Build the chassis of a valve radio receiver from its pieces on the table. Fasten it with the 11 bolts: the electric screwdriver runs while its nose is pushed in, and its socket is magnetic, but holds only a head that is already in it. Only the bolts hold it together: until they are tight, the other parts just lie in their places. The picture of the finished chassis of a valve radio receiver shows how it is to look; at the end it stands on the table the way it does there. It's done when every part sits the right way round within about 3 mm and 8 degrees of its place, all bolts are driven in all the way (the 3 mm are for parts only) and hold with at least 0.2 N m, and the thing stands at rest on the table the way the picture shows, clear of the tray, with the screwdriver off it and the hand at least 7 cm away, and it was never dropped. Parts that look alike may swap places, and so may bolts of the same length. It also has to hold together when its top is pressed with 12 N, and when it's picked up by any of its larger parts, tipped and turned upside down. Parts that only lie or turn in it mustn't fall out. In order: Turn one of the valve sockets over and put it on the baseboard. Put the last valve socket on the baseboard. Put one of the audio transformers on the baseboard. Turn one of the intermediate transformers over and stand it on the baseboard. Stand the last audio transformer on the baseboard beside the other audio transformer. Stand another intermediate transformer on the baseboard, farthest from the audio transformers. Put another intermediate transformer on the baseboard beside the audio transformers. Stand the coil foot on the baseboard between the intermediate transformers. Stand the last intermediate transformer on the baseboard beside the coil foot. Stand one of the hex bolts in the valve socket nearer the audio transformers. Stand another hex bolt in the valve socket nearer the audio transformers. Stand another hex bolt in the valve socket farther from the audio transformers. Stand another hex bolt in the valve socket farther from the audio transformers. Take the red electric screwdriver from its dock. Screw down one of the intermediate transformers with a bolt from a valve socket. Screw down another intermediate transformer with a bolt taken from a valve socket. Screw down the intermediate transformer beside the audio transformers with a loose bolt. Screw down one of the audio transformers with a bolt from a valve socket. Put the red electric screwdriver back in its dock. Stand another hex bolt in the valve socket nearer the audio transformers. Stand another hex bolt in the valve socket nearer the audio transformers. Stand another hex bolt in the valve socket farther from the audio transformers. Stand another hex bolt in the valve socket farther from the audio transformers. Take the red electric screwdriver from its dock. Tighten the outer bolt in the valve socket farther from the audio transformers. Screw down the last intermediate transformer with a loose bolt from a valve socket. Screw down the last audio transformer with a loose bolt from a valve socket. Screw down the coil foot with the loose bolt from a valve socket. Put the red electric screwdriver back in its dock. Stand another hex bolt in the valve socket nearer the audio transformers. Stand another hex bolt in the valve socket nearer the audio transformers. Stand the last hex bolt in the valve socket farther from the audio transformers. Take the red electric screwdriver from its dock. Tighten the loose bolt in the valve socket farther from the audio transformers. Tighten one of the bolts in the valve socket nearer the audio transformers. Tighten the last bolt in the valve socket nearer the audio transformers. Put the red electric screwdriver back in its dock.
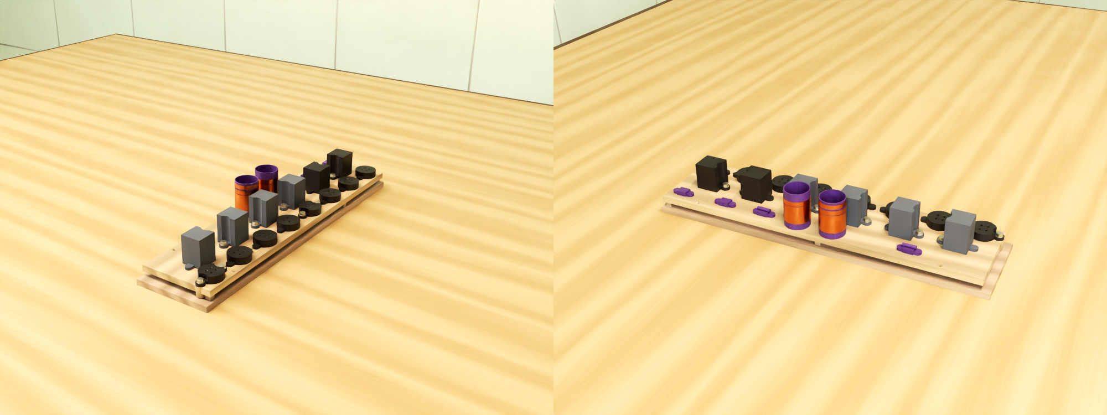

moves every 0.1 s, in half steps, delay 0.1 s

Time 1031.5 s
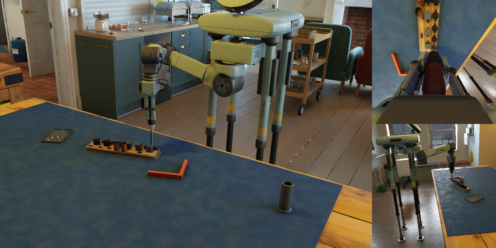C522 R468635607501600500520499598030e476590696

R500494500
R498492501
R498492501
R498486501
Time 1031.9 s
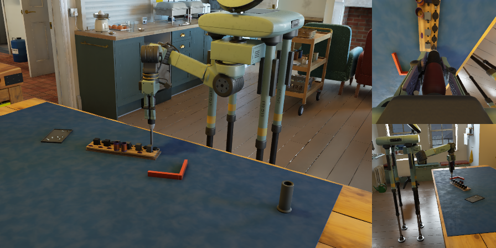C522 R468634607501600500520500598030e476589696

R501478502
R493470498
R477460492
R464468484
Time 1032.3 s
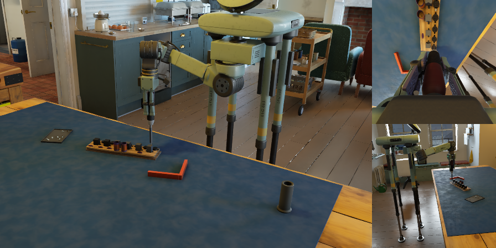C522 R466629607501600500520500598030e476587695

R452492479
R459512483
R481522491
R497518497
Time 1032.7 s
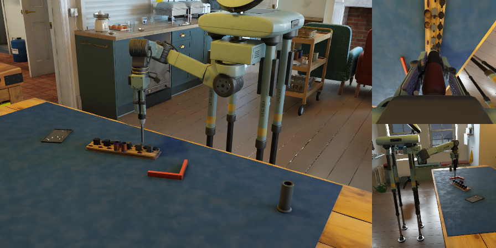C522 R457629603501600501520499598030e473587690

hold
R500500500
hold
hold
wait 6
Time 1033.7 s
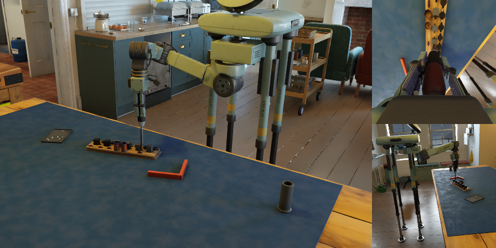C522 R458630603501600500520500598030e473588690

hold
hold
hold
hold
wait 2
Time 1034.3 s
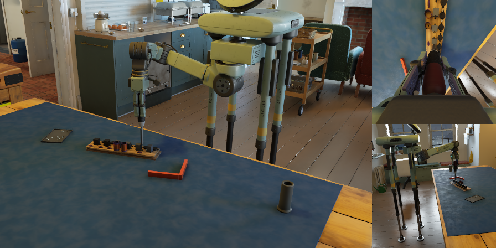C522 R458630603501600500520500598030e473588690

hold
hold
hold
hold
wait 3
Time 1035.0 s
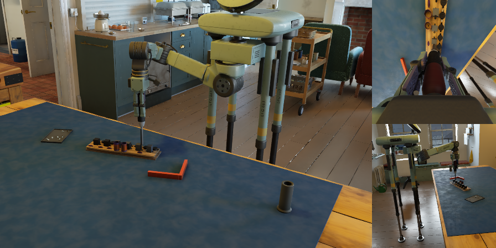C522 R458630603501600500520500598030e473588690

hold
hold
hold
hold
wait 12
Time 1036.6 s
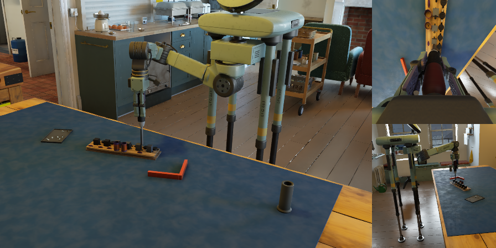C522 R458630603501600500520500598030e473588690

hold
hold
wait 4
R500502500
R500504500
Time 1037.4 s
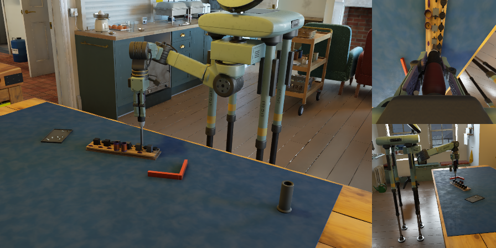C522 R458630603501600500520500598030e473588690

R498506501
R498508501
R498508501
R498508501
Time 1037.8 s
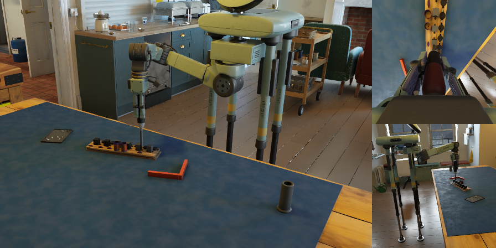C522 R457633603501600500520499598030e473589690

R500506500
R500504500
hold
R502500499
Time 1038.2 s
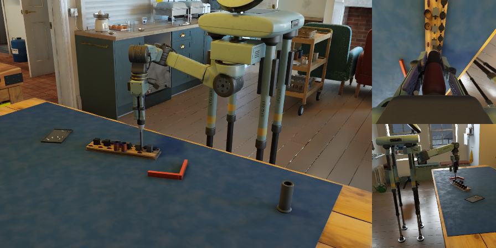C522 R457634603501600500520499598030e473590690

R502502499
R500502500
hold
R498502501
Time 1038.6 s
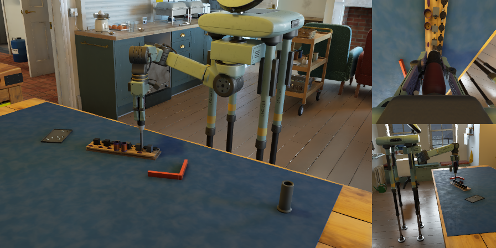C522 R457635603501600500520500598030e473590690

R500504500
R500504500
R501502502
R500502500
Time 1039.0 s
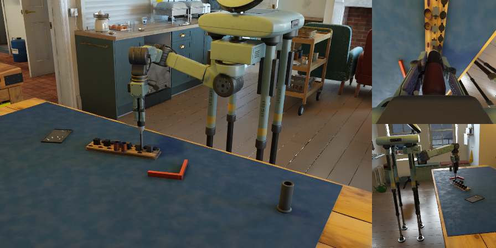C522 R457636603501600500520499598030e473591690

R500502500
R500498500
hold
hold
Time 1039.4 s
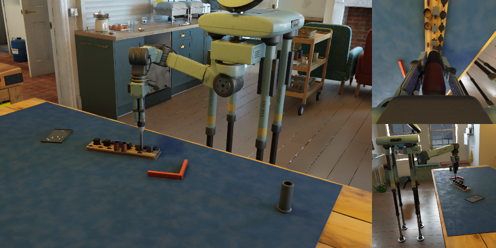C522 R457636603501600500520499598030e473591691

hold
hold
hold
hold
hold
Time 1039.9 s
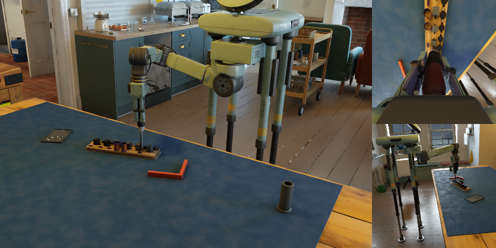C522 R457636603501600500520499598030e473591691

hold
R500502500
R499506498
R499512498
R499514498
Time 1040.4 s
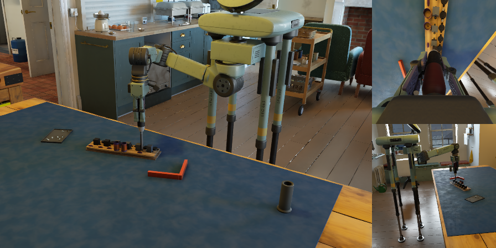C522 R457636603501600500520499598030e472591690

R500512500
hold
R500510500
hold
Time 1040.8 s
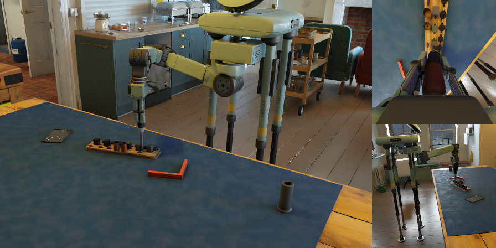C522 R457637603501600501520499598030e472591690

hold
R499510498
R500510500
hold
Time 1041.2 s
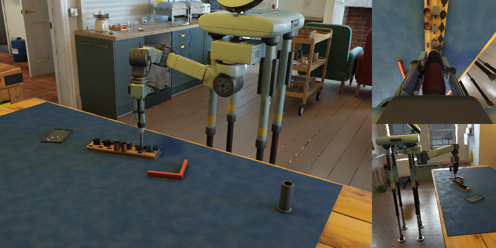C522 R457637603501600501520499598030e472591690

R500510500
hold
R500510500
R500512500
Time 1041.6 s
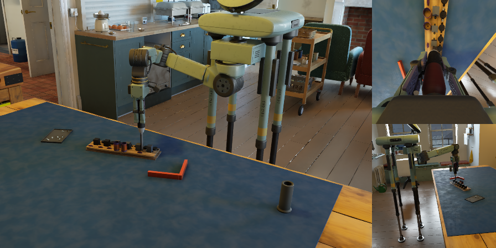C522 R457637603501600500520499598030e472592691

hold
R500512500
hold
hold
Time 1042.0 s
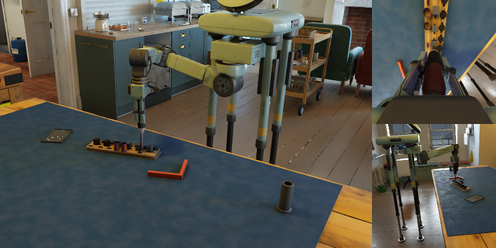C522 R457638603501600500520500598030e472592691

R500512500
hold
hold
R500512500
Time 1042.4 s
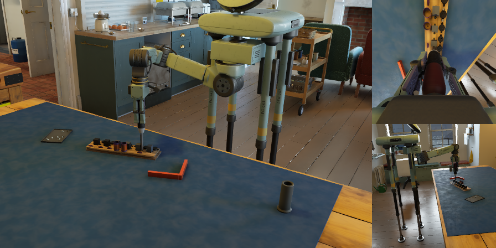C522 R457638603501600500520500598030e472592691

hold
R500514500
hold
R500516500
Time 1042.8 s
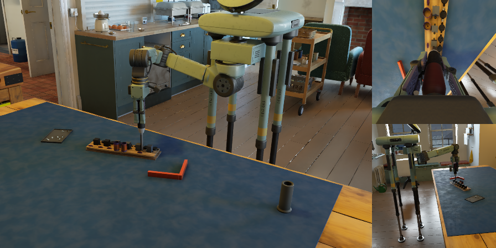C522 R457638603501600500520500598030e472592691

hold
hold
R499514498
hold
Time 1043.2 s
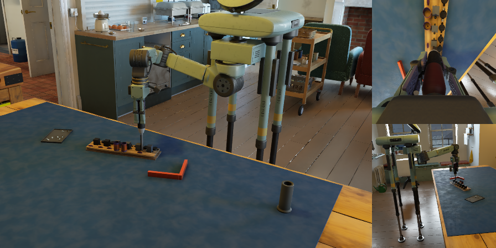C522 R457638603501600500520500598030e472592691

R499514498
R498516499
hold
hold
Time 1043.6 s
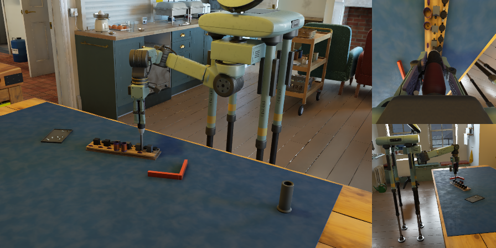C522 R457638603501600501519499598030e472592690

hold
hold
hold
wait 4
R500514500
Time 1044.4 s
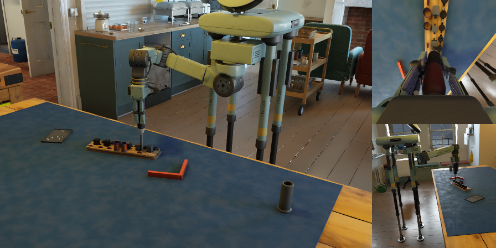C522 R457638603501600501520499598030e472592690

R500506500
R500498500501500502500
R508496498502500508500
R517498495503500516500
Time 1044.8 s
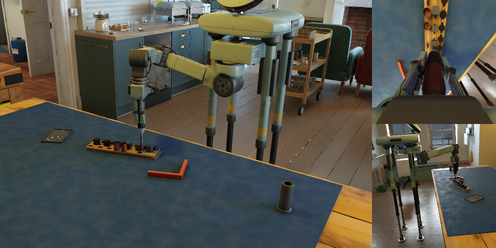C522 R457637603501600501520499598030e472592690

R525500492505500522500
R525504492505500522500
R527504492505500524500
R529506491505500524500
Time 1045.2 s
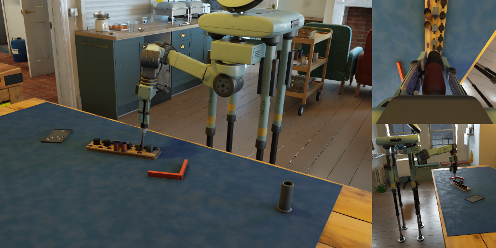C522 R462637602487599504520499598030e473587689

R529506491505500524500
R527508494505500522500
R527508494505498522500
R525508494504498520500
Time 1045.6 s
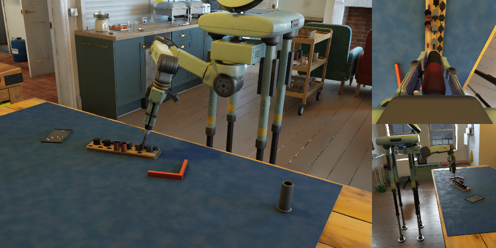C522 R469639600471595508521498598030e473580685

R517498495
R510490497501500502500
R506490498
hold
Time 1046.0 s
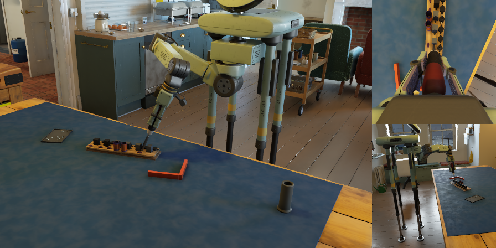C522 R473639599462592510520498598030e474576680

hold
hold
hold
hold
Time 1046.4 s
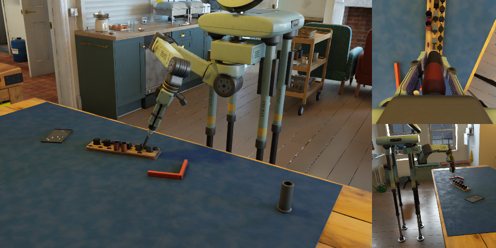C522 R473638599462592510520498598030e474576680

hold
hold
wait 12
R496494501499500496500
R490488503497500490500
